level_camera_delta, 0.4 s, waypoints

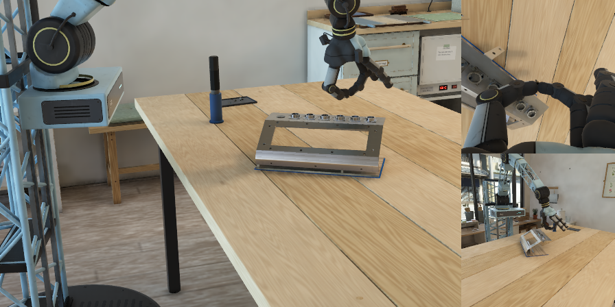R 308 421 1805, 13 96 26, 88 -24 42, 0, tips 0 -12 158, 30 110 168, 0 8 160, -30 110 168. Camera 579, -1 31 95, 100 3 0

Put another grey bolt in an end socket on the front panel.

R542509419500502507500t500501499i500501499m500498499r500501499
